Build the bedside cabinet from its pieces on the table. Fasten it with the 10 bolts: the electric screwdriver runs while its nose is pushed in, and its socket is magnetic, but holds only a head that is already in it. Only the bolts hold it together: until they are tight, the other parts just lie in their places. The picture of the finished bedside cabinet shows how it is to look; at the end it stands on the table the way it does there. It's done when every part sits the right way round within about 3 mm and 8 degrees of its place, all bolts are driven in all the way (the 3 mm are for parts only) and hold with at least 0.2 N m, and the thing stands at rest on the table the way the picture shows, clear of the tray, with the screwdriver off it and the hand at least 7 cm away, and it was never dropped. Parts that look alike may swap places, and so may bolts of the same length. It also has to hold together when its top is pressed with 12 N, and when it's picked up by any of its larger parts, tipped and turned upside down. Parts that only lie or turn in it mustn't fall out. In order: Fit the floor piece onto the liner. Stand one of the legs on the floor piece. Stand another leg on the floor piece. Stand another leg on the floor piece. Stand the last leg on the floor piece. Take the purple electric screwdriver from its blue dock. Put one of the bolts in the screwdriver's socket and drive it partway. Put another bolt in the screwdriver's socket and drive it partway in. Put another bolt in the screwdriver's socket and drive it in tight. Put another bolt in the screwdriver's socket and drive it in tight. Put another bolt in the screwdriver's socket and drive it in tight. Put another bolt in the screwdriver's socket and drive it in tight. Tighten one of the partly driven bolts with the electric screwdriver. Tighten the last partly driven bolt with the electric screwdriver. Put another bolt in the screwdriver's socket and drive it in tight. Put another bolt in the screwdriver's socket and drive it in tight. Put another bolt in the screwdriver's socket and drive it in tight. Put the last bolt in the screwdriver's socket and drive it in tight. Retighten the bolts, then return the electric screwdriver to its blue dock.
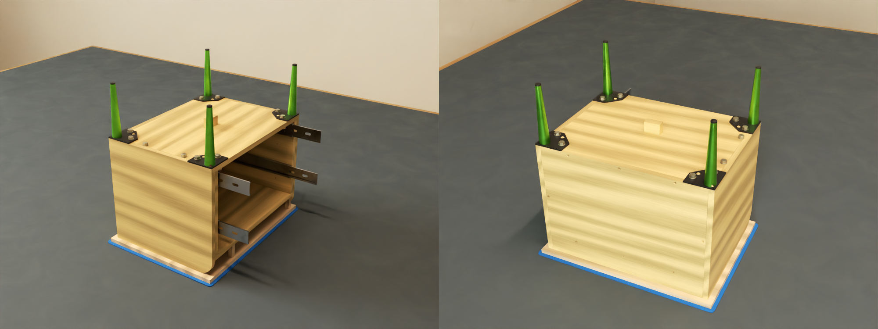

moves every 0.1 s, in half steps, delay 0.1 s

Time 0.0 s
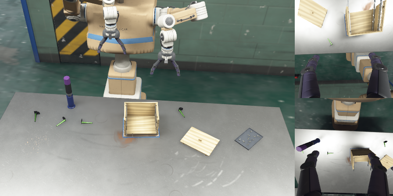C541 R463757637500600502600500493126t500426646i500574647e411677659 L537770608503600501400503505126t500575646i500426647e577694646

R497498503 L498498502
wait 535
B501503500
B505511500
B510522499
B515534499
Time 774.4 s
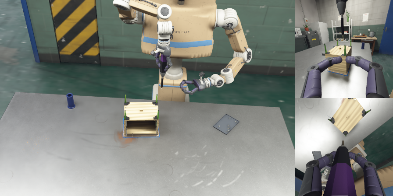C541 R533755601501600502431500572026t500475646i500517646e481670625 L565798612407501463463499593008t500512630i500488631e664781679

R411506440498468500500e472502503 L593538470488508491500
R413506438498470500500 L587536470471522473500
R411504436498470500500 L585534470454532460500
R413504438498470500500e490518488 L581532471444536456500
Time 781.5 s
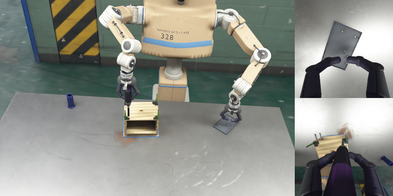C541 R489780570501600502401500512026t500475646i500517646e467690615 L638839592502599513595503469012t500515630i500485631e664743615

R498500504
R500500504
hold
hold
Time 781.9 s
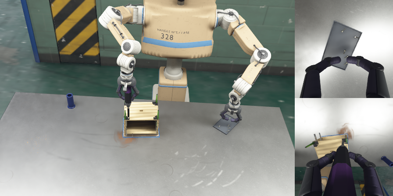C541 R489781570501600502401500512026t500475646i500517646e467690615 L638839592502599513595503469012t500515630i500485631e664743615

hold
R500498504
R498498504
R498496504
hold
R498496504
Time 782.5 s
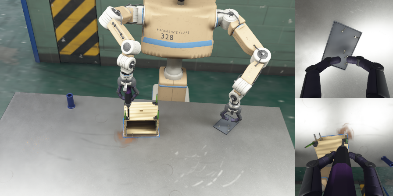C541 R489781570501600502401500512026t500475646i500517646e467691615 L638839592502599513595503469012t500515630i500485631e664743615

R498498502
R498496502
R500496502
R500498502
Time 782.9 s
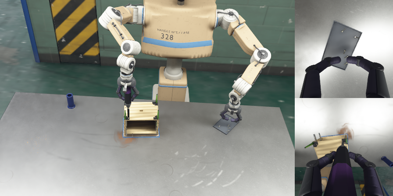C541 R488781570501600502401500512026t500475646i500517646e467691615 L638839592502599513595503469012t500515630i500485631e664743615

R502498502
hold
R502494504
R500496506
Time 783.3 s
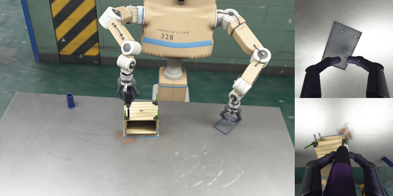C541 R489782569501600502401500512026t500475646i500517646e467691615 L638839592502599513595503469012t500515630i500485631e664743615

R500498508
R498496506
hold
R498496504
R498498504
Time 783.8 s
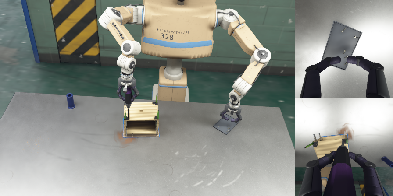C541 R489782570501600502401500512026t500475646i500517646e467691615 L638839592502599513595503469012t500515630i500485631e664743615

hold
R498496502
R498498502
R500498504
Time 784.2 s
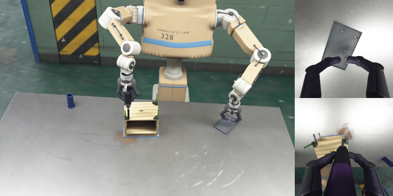C541 R488782570501600502401500512026t500475646i500517646e467691615 L638839592502599513595503469012t500515630i500485631e664743615

hold
hold
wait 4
Re498522492
hold
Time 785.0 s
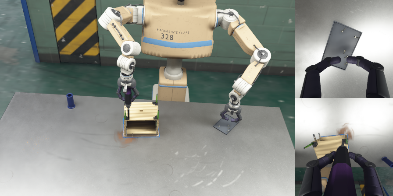C541 R489783570501600502401500512026t500475646i500517646e467691615 L638839592502599513595503469012t500515630i500485631e664743615

hold
hold
hold
hold
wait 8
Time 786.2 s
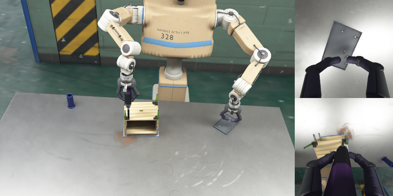C541 R489783570501600502401500512026t500475646i500517646e465694614 L638839592502599513595503469012t500515630i500485631e664743615

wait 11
R500500504
R500504504
R500506504
R498506504
hold
hold
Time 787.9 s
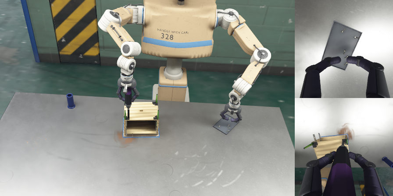C541 R489783570501600502401501512026t500475645i500517646e465694614 L638839592502599513595503469012t500515630i500485631e664743615

hold
hold
hold
R498504504
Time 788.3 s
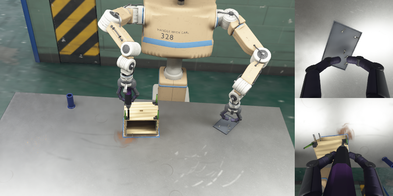C541 R489783570501600502401501512026t500475645i500517646e465694614 L638839592502599513595503469012t500515630i500485631e664743615

hold
R498506504
hold
hold
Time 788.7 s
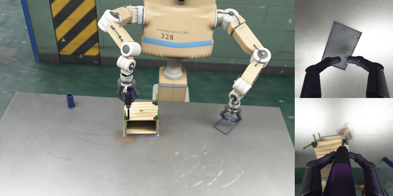C541 R489784570501600502401501512026t500475645i500517646e465695614 L638839592502599513595503469012t500515630i500485631e664743615

hold
R498504504
hold
hold
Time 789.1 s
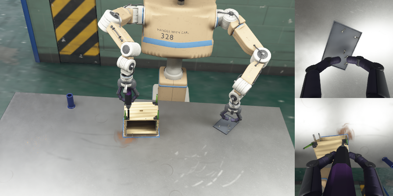C541 R489784570501600502401501512026t500475645i500517646e465695614 L638839592502599513595503469012t500515630i500485631e664743615

R498506504
hold
hold
Ri500463478
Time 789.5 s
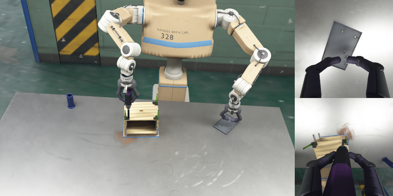C541 R489784570501600502401501512026t500475645i500517646e466695614 L638839592502599513595503469012t500515630i500485631e664743615

hold
hold
hold
R498506506
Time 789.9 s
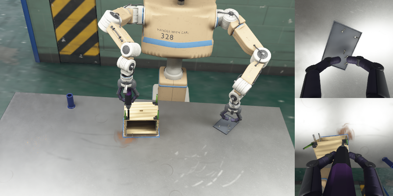C541 R489784570501600502401501512026t500475645i500517646e466695614 L638839592502599513595503469012t500515630i500485631e664743615

hold
R498504504
R498504504
hold
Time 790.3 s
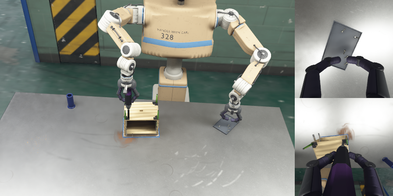C541 R489784570501600502401501512026t500475645i500517646e465695614 L638839592502599513595503469012t500515630i500485631e664743615

hold
hold
hold
R498506504
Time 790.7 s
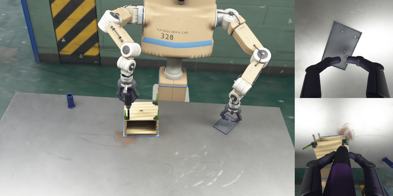C541 R489784570501600502401501512026t500475645i500517646e466695614 L638839592502599513595503469012t500515630i500485631e664743615

hold
hold
hold
hold
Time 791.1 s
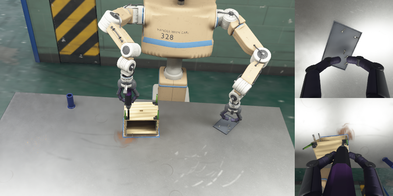C541 R489785570501600502401501512026t500475645i500517645e466695613 L638839592502599513595503469012t500515630i500485631e664743615

hold
hold
hold
hold
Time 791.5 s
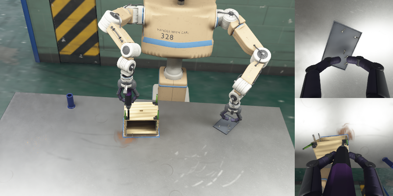C541 R489785570501600502401501512026t500475645i500517645e466695613 L638839592502599513595503469012t500515630i500485631e664743615

hold
hold
hold
hold
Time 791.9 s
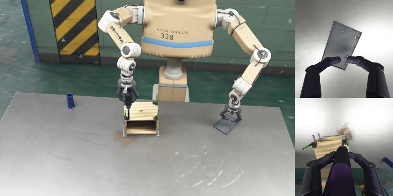C541 R489785570501600502401501512026t500475645i500517645e466695613 L638839592502599513595503469012t500515630i500485631e664743615

L498498502
R498504506 L498514502500498500500
L498534500500494500500
L498544500500492500500
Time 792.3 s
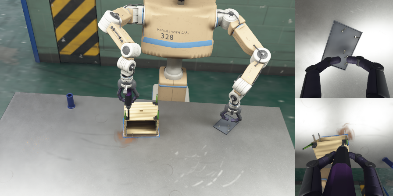C541 R489785570501600502401501512026t500475645i500517646e466695613 L638840592502599513595503469012t500515630i500485631e663744615

R498504504 L498542500500492500500
L498534502
L498526502
L500514502
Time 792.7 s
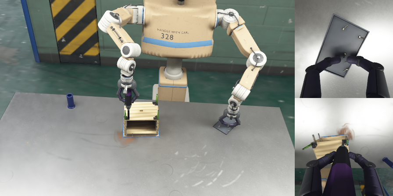C541 R489785570501600502401501512026t500475645i500517645e465695613 L637849592501599515597503474012t500515630i500485631e659749615

R498506504
hold
R496504506 L498496502
hold
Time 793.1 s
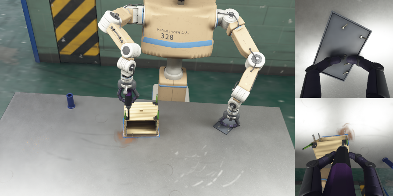C541 R489785570501600502401501512026t500475646i500517645e466696613 L638851592501599514597503474012t500514630i500486631e658750615

hold
R498506504
hold
L500496502498500500500
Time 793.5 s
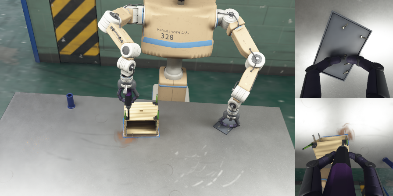C541 R489785570501600502401501512026t500475646i500517645e465696613 L637851591501599514597503474012t500514630i500486631e658750615

hold
hold
L498498504
L500500504
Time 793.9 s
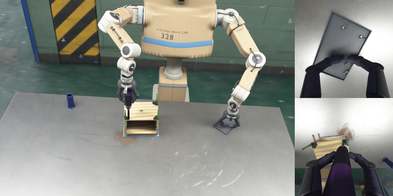C541 R489785570501600502401501512026t500475646i500517645e465696613 L638851591501599513596503474012t500514630i500486631e659750615

Lt500494500i500505500
L500498502
Lt500495500i500505500
L498498502t500497500i500505500
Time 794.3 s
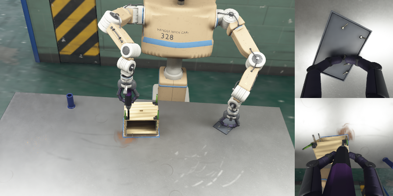C541 R489785570501600502401501512026t500475646i500517645e465696613 L638852592501599513597503474004t500510630i500489631e659750615

Lt500497500i500505500
Lt500497500i500505500
Lt500500499i500502499
Lt500499498i500504497
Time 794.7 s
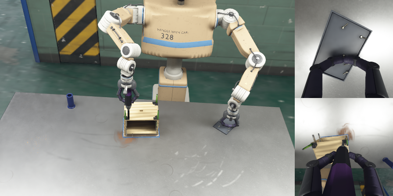C541 R489785570501600502401501512026t500475646i500517645e466696613 L638852591501599513596503474000t500507630i500493631e659750615

hold
Lt500497499i500504498
L498498502
hold
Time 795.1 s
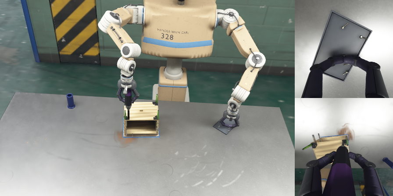C541 R489785570501600502401501512026t500475646i500517645e466696613 L638852591501599513597503474000t500508629i500494630e659750615

hold
hold
hold
hold
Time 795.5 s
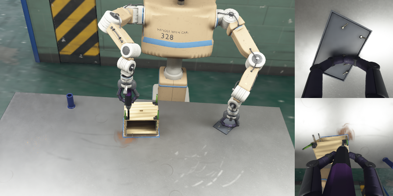C541 R489785570501600502401501512026t500475646i500517645e466696613 L638852591501599513597503474000t500507630i500494630e658750615

Ri500463479
hold
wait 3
Le497524512
hold
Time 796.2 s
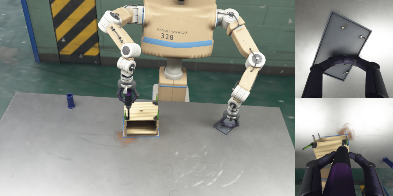C541 R489785570501600502401501512026t500475646i500517645e466696613 L638852591501599513597503474000t500507630i500494630e658750615

hold
R496500506 L500496504
R496492504 L500486504
R498484504i500463478 L500476502i500505497
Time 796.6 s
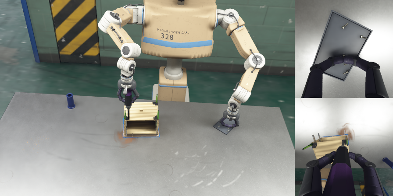C541 R489785570501600502401501512026t500475646i500517646e465695613 L637852592501599513596503474000t500507630i500494630e659753617

R498478506 L500462502
R500468506 L500458504e510476494
R500454506 L498460504e508470490
R500448504 L500470504
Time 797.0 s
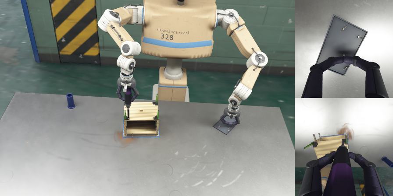C541 R489781570501600502401501512026t500475646i500517646e465693614 L638846591501599513596503474000t500507630i500494631e662750617

R500452502 L500482502
R500462502
R500478502
R500490504
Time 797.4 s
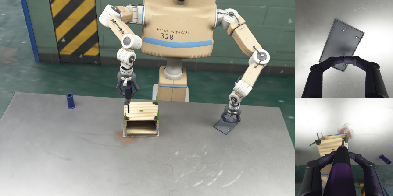C541 R489773570501600502401500512026t500475646i500517646e467688616 L638842592501599513597503474000t500507630i500494631e663747616

hold
hold
hold
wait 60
R500486506500498500500 L496490504500496504500e502490496
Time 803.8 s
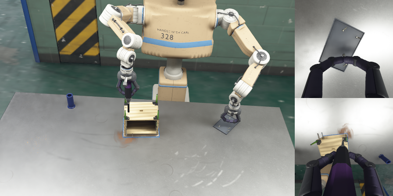C541 R489772570501600502401500512026t500475646i500517646e467688616 L638842592501599513596503474000t500507630i500494631e663747616

R504464508500494500500 L492478506501492512500
R519446517500488500500e521462513 L486474509501488520500e528478509
R545440534498482500500 L484478511501484528500
R566450553500478500500e521456521 L482484511501482532500
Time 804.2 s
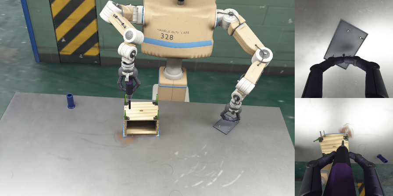C541 R491765571501600502400500506026t500475646i500517646e469684617 L635839592491599513597512480000t500507630i500494631e667744617

R581468565500478500500e523464517 L482488509501482534500
R587480568502480500500 L482488507501482534500
R587486566502482500500 L482488509501482534500
R587486568502480498500 L482488509501480534500
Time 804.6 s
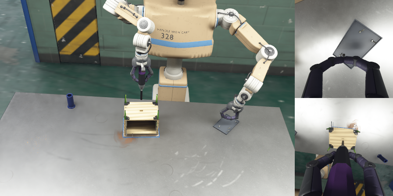C541 R508760584500600502400500491026t500475646i500517646e472676622 L631837594467594512594534493000t500507630i500494631e674744623

R585488570500480498500 L480486509503480534500
R585488570500482498500 L478486511503480534500
R585486570502482500500 L476486511503480532500
R583486567502480500500 L475486513505480532500
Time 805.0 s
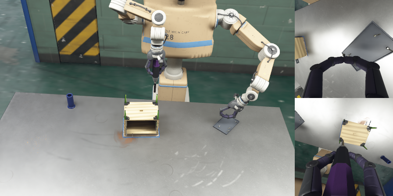C541 R526758598499600501403500478026t500475646i500517646e478673622 L626834596444583507583555507000t500507630i500494631e680746630

R581488565502480498500 L471484513507480532500
R572490557502484498500 L467482513509478532500
R556490544500488498500 L463480514513476533500
R535492529500492498500 L459478516517476533500
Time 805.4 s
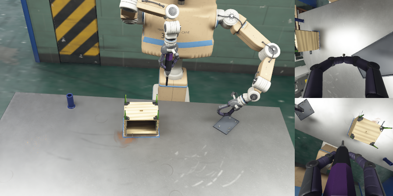C541 R542756610499600502406500465026t500475646i500517646e490672623 L619831598427568502567571522000t500507630i500494630e683749636

R515494513 L453476518521474533500
L443474522525472533500
L439470525531472533500
L433466527535472531500
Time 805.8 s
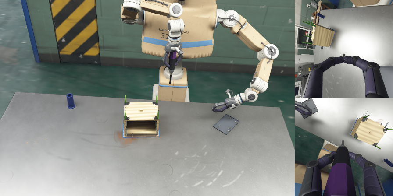C541 R545756612499600502407500463026t500475646i500517646e494671624 L608826601413550497543578545000t500507630i500494630e683754642

R498496504 L429464527537472528500
L425460527539472526500
L425460527541474524500
L427462525541476522500
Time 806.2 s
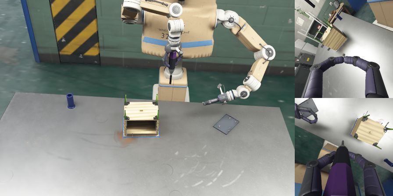C541 R545756612500600502407500463026t500475646i500517646e494671623 L593817605407534491518568571000t500507630i500494630e683760650

L425462525543476524500
L425464527543474524500
L425464529541474524500
L427466529541474526500
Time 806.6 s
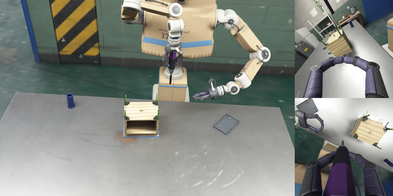C541 R545756612500600502407500463026t500475646i500517646e494671623 L578810609404523483495544590000t500507630i500494630e680767656

L427466527539474530500
L433470523533474531500
L441474521527476527500
L449476514521480523500
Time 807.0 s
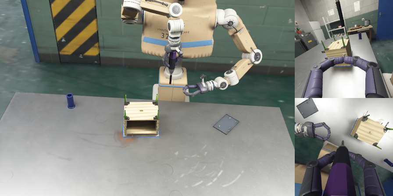C541 R545756612500600502407500463026t500475646i500517646e494671623 L565803613405510470472516595000t500507630i500494630e672776666

L444476508519482521500
L438476501515486515500
L431478489508492510500
L435476485
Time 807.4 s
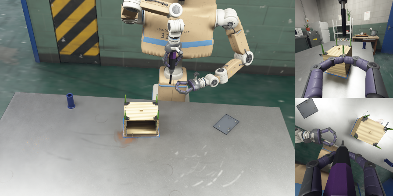C541 R545756612500600502407500463026t500475646i500517646e494671623 L553798613408502460460500592000t500507630i500494630e663782673

L453470486
L474470493
L488480499
hold
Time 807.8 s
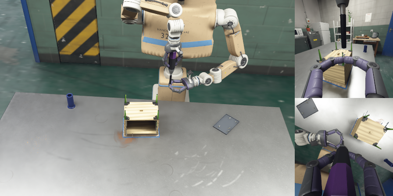C541 R545756612500600502407500463026t500475646i500517646e494671623 L545793610408501460460499592000t500507630i500494630e655786671

Li500504498
hold
hold
hold
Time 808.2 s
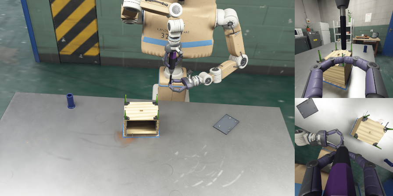C541 R545756612500600502407500463026t500475646i500517646e494671623 L545793610408501460460499592000t500507630i500494631e655786670

hold
hold
hold
Lt500497498
hold
hold
Ri500463479
hold
hold
Ri500463478
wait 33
L500496502
L500490504
L502484506500502500500
L500484504
